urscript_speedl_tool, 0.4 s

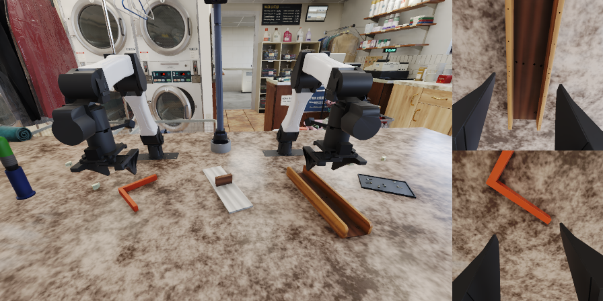R -306 291 511, 3 100 3, 100 -3 2, 75. L 282 297 539, 0 100 2, 100 0 3, 75. Camera 1167, 0 41 91, 100 1 0

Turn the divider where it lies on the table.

speedl(in_tool([0.003, 0.013, -0.005, 0.00, 0.00, 0.08]), a=5) # right
rq_move(0) # right
speedl(in_tool([0.000, 0.000, 0.000, 0.00, 0.00, 0.00]), a=5) # left
rq_move(0) # left
